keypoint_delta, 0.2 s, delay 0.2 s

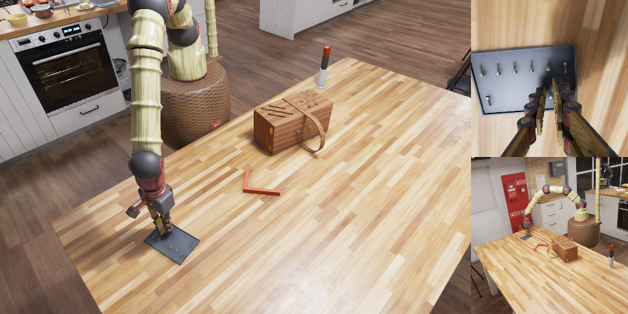R -236 803 560, 0 100 0, -81 0 58, 10. Base. Camera 1587, -2 67 74, 100 2 0

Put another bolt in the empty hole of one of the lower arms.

R500504500496499504504499498
